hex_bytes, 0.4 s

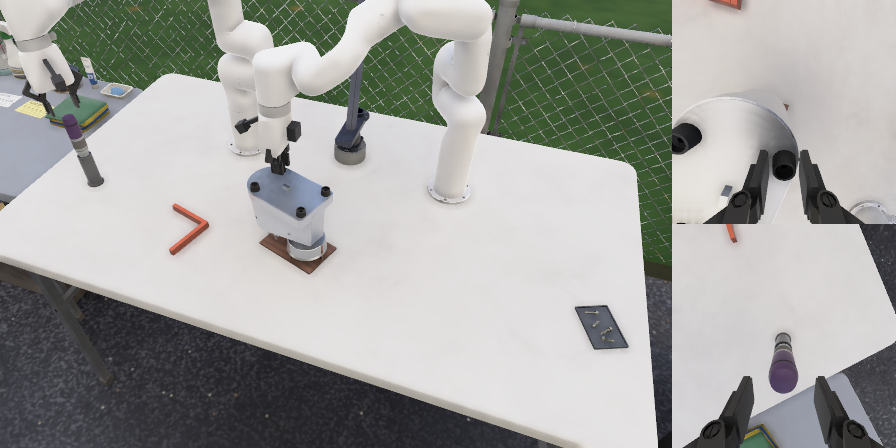R -728 736 1189, 10 99 -13, -76 -1 -65, 58. L -139 791 1012, 0 100 0, 34 0 94, 30. Camera 1010, 0 71 71, 100 0 0

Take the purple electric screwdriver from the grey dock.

80080080080080080059E8008007B4800800800A41
